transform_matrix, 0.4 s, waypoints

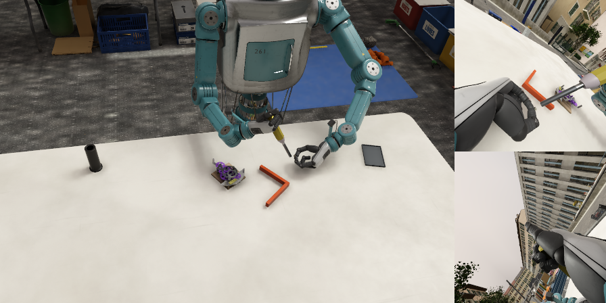R 504 -53 1032, -35 80 48, 93 26 25, 0, tips 67 94 80, 22 37 67, 5 33 57. L 538 9 806, -40 -87 -29, -90 31 31, 0, tips 18 -39 106, 19 -51 108, 7 -45 63. Base. Camera 1457 -477 1876, -67 16 -72, 20 98 4
right matrix: -0.076 0.933 -0.353 0.504 -0.533 0.261 0.805 -0.053 0.842 0.250 0.477 1.032; gripper: 0.000; thumb: 0.067 0.094 0.080; index: 0.022 0.037 0.067; middle: 0.005 0.033 0.057
left matrix: 0.177 -0.901 -0.397 0.538 -0.387 0.307 -0.869 0.009 0.905 0.307 -0.294 0.806; gripper: 0.000; thumb: 0.018 -0.039 0.106; index: 0.019 -0.051 0.108; middle: 0.007 -0.045 0.063
base: 0.000 0.000 0.000

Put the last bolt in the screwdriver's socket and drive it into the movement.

right matrix: -0.079 0.932 -0.354 0.504 -0.532 0.261 0.806 -0.053 0.843 0.252 0.475 1.033; thumb: 0.064 0.096 0.080; index: 0.022 0.039 0.060; middle: 0.005 0.038 0.055
left matrix: 0.184 -0.898 -0.400 0.537 -0.373 0.312 -0.874 0.000 0.909 0.310 -0.278 0.802; thumb: 0.021 -0.058 0.093; index: 0.024 -0.033 0.094
